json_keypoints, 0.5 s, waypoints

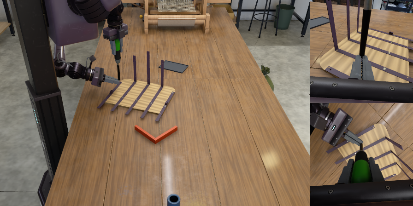R 255 19 990, 0 0 -100, 96 28 0, 30. L 244 24 823, 84 -43 -32, -45 -89 0, 2. Base. Camera -303 -1272 1655, 42 71 -57, 86 -51 0
{"right": {"points": [254.5, 19.7, 1110.2, 230.7, 12.3, 990.2, 278.4, 26.0, 990.1]}, "left": {"points": [142.5, 75.5, 862.2, 238.7, 14.4, 823.2, 248.5, 33.6, 823.2]}, "base": [0.0, 0.0, 0.000]}

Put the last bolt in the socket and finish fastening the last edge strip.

{"right": {"points": [254.7, 19.6, 1111.1, 245.0, 16.2, 991.1, 264.2, 21.8, 991.0]}, "left": {"points": [142.4, 75.6, 861.5, 235.2, 7.7, 822.5, 251.9, 40.4, 822.4]}}
